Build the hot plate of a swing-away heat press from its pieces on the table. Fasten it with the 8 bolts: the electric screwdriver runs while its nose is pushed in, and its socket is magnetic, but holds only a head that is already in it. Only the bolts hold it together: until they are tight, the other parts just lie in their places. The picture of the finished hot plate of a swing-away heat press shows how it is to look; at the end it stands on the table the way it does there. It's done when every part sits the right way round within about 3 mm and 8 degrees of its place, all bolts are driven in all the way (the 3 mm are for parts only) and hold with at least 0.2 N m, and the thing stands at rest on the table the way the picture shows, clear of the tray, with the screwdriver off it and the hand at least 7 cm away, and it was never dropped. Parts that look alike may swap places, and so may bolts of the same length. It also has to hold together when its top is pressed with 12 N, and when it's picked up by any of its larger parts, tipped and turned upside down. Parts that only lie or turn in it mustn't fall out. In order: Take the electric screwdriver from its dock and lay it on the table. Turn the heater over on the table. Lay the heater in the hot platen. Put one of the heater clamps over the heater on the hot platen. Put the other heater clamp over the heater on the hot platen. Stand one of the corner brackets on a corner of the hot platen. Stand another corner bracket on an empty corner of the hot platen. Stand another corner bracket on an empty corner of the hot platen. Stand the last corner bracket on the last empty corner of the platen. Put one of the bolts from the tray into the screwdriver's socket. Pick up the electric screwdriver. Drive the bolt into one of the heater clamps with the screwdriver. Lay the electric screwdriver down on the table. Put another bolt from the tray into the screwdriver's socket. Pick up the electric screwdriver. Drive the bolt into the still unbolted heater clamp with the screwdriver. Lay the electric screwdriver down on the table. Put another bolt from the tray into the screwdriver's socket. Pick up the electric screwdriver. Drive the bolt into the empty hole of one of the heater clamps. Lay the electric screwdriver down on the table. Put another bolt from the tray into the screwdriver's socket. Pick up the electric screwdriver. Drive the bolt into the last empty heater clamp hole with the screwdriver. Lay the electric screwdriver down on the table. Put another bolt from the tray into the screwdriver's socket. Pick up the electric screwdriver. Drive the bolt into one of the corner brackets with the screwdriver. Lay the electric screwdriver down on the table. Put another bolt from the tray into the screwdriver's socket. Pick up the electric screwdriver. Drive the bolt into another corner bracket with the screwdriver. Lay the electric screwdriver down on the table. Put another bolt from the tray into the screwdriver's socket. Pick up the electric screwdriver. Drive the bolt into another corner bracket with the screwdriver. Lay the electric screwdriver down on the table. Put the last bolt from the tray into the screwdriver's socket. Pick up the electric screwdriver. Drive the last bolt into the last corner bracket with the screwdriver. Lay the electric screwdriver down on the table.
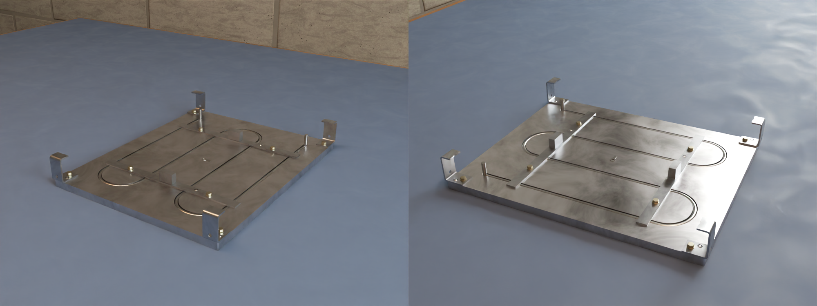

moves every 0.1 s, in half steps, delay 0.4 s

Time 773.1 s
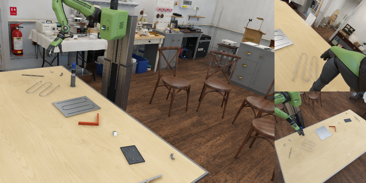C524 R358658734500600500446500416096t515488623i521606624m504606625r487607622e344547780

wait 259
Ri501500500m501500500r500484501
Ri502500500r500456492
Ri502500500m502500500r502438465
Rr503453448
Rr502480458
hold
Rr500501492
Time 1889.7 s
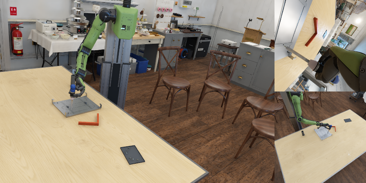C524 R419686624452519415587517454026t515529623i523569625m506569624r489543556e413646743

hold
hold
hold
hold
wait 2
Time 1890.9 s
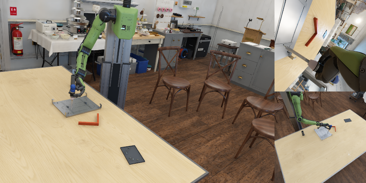C524 R419686624452519415587517454026t515529623i523569625m506569624r489543556e413646743

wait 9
Rt501524492
hold
hold
hold
Rt501525491
hold
hold
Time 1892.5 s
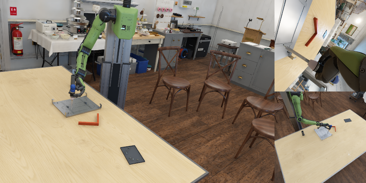C524 R419686624452519415587517454026t515528623i523569625m506569624r489543556e413646743

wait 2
Rt502525491
R498500500498500498500
R492504497497500493500
R490506496495500491500
R494506499497500493500
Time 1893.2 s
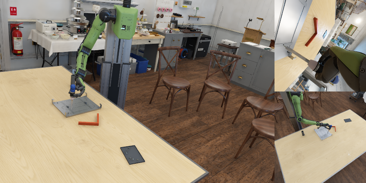C524 R419686624452519415587517454026t515528623i523569625m506569624r489543556e413646743

R498504500
R500504500t501525491
R502504500
hold
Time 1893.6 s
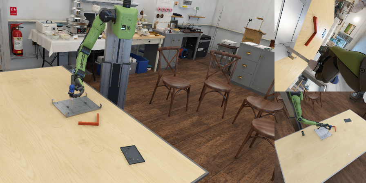C524 R417687623452519414588513454026t515528624i523569625m506569624r489543556e413646742

hold
hold
hold
hold
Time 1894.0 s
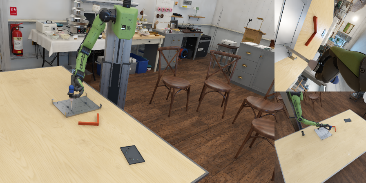C524 R417688623452519414588511454026t515528624i523569625m506569624r489543556e413646742

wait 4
R500498500t502525491
R500496500
R500494500
R500492500
R502490498i499488497
R502492500
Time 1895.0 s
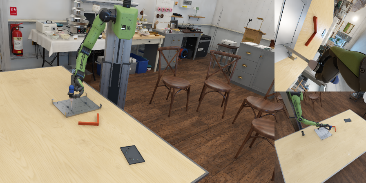C524 R417688623452520414588511453026t515528623i523569625m506569624r489543556e413646742

hold
hold
hold
hold
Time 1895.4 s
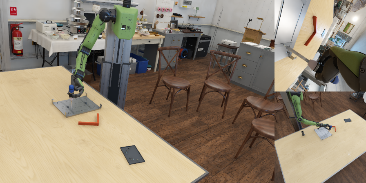C524 R417687623452520414588511454026t515528624i523569625m506569624r489543556e413646742

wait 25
R502500500500500502500
R502502502502500502500
R502502502
R500502502
R500504500
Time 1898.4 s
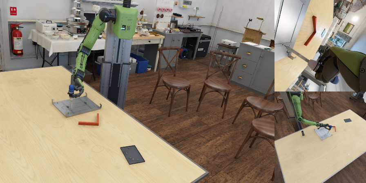C524 R417686623452520414588511454026t516528623i523569625m506569624r489543556e413645742

R500504500
hold
hold
hold
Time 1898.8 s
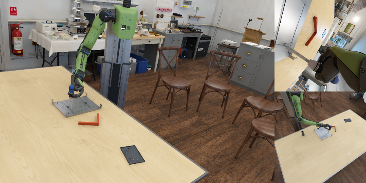C524 R417687623452520415588513454026t516528623i523569625m506569624r489543556e413646742

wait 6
R502500502
hold
hold
R500500500
hold
hold
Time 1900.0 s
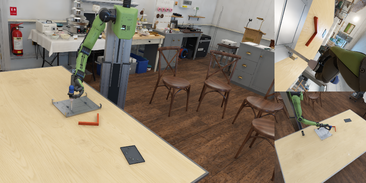C524 R417688623452520415588513454026t516528623i523569625m506569624r489543556e413646742

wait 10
R502500502498498500500
R501500506496498499500
R501500508494496501500
R501498508494496501500
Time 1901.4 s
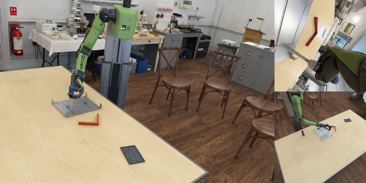C524 R417688623452520415588513454026t516528623i523569625m506569624r489543556e413646742

R501498508494496499500
R501496506494496499500
R501498506494496501500
R501498506492496501500
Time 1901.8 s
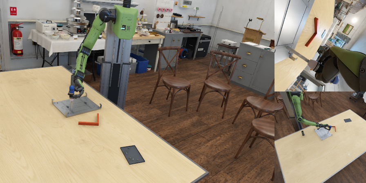C524 R417688624454517413589511455026t516528623i523569625m506569624r489543556e413646743

R501500506492496499500
R501500506494496499500
R499500506494496501500
R499498506494496501500
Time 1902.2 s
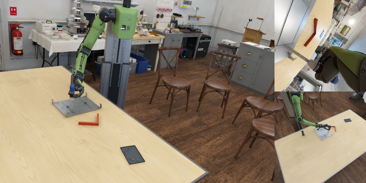C524 R418688626456513411590509457026t516528623i523569625m506569624r489543556e413646744

R499498504
R500498502498500500500
R500500500
hold
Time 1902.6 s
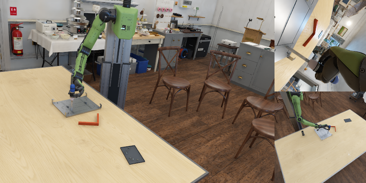C524 R417688627459509409591507459026t516528623i523569625m506569624r489543556e413646744

R502500500
R502502500
hold
hold
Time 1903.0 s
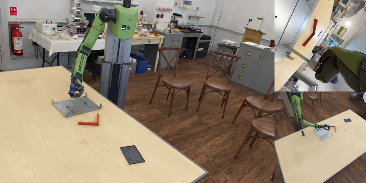C524 R417688627459508409591507460026t516528623i523569625m506569624r489543556e412646744

hold
hold
hold
hold
hold
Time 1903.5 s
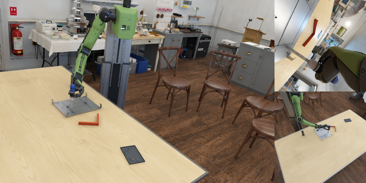C524 R418688627459508409591507459026t515528623i523569625m506569624r489543556e413646744

hold
hold
hold
hold
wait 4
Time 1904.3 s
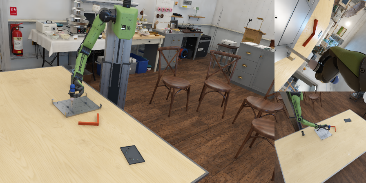C524 R418688627459508409591507459026t515528623i523569625m506569624r489543556e413646744

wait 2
Rt502528489i499487496m500485494
R500502502498498500500t503533486i498484496m499483493
R499502506494498499500t504536485i498481495m499480492
R501504506
Rt504535484
R500504502
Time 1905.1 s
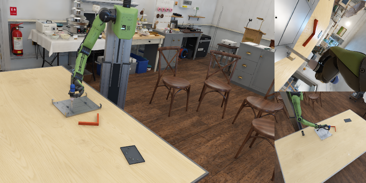C524 R418688627459508409591507459026t515528623i523569625m506569624r489543556e413646744

R498506502
hold
R500506500
R500508500
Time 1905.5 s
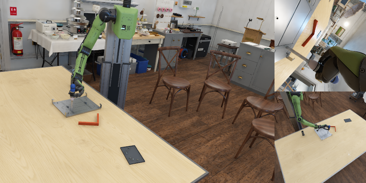C524 R418689628460505408592505460025t515529624i523569626m506569625r489543556e413646744

Rt505535484
R500508502m499479491
hold
hold
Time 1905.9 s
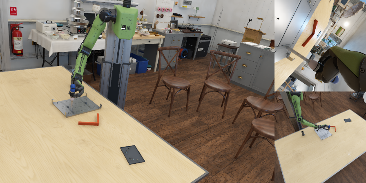C524 R418689628460505408592505460025t514529623i523569626m506569625r489543556e413646744

Ri499481494
hold
R498508500
Rt506535484i498481494
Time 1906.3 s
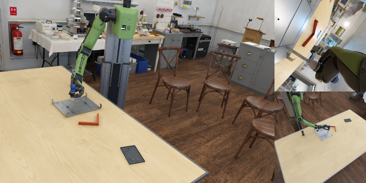C524 R418689628460505408592505460025t514529623i523569626m506569625r489543556e414646744

R500508502
hold
R500508502
hold
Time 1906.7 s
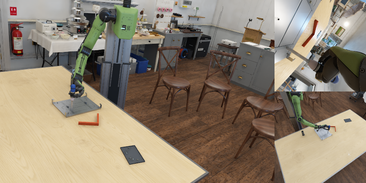C524 R418689628460505408592505460025t514529623i523569626m506569625r489543556e414646744

R498508502
hold
R498508502t507535484
hold
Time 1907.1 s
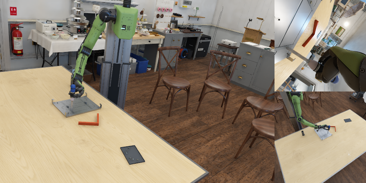C524 R418690628460505408592505460025t514529623i523569626m506569625r489543556e414646744

hold
R498510500
hold
R500510502
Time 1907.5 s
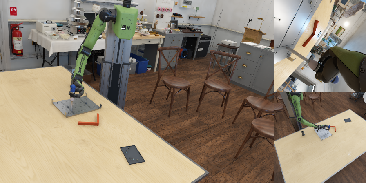C524 R418690628460505408592505460025t514529623i523569626m506569625r489543556e414646744

hold
hold
R500508502
hold
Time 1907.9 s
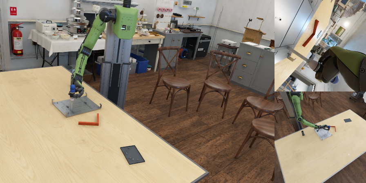C524 R417690628460505409592505460025t515529623i523569626m506569625r489543556e414646743

hold
R500510502
hold
hold
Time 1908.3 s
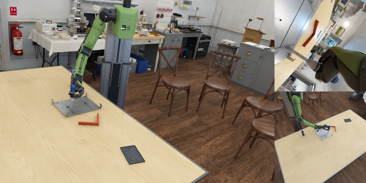C524 R418690628460505409592505460025t515529623i523569626m506569625r489543556e414646743

hold
hold
R500510502t508538483i498482494m500480492
Rt504532485i499485495m500488496
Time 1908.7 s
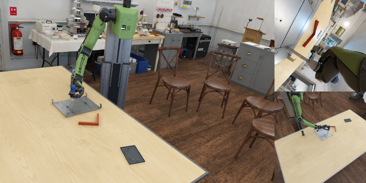C524 R418690628460505409592505460025t515529623i523568626m506569625r489543556e414646743

R504508501502502498500m500488495
hold
hold
hold
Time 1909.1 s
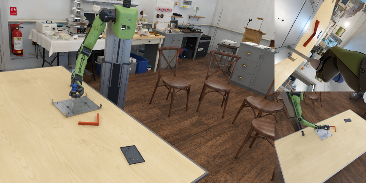C524 R417691628460504408592506460012t516534622i523562624m506560622r489544555e414646743

Rt505532484
hold
hold
hold
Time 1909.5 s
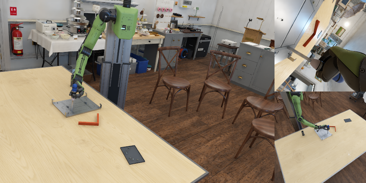C524 R418691628460504409591505460011t515534623i524561624m507559623r489543555e415647743

hold
hold
hold
hold
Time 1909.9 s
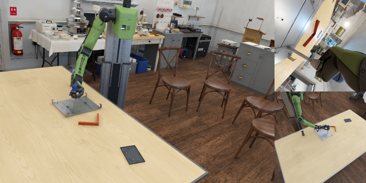C524 R418691628460503409591505460010t515535622i524561624m507559623r489543555e415647743

hold
hold
Rt506532485m498489494
Rt506532484
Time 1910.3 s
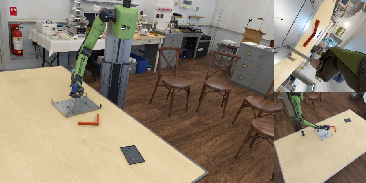C524 R418691628460503409591505460010t515535622i524561624m507559623r489543555e415647743

hold
hold
hold
hold
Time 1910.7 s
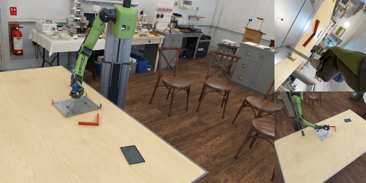C524 R418691628460503409591505460010t515535623i524561624m506558623r489543555e415647743

hold
hold
hold
Ri497486494
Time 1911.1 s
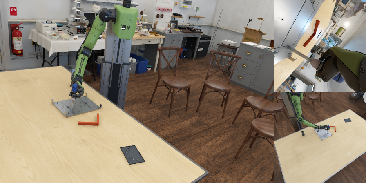C524 R418691628460503409591506460010t515535623i524561624m505558623r489543555e415647743

hold
hold
Ri498486495
hold
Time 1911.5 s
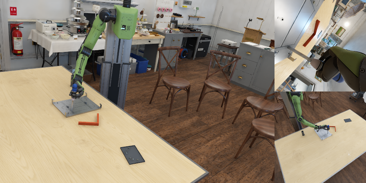C524 R417691628460503409591506460010t515535622i524561624m505558623r489543555e415647743

Rm500489494
R501506504
hold
hold
